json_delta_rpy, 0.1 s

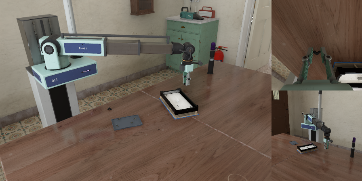R 532 659 41, 0 0 -100, 93 -36 0, 25. Base. Camera 1393 -404 658, -72 53 -44, 62 79 -5

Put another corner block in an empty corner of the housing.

{"arm": {"position": {"x": 19.3, "y": -0.6, "z": 6.3}, "grip": 0.00}}
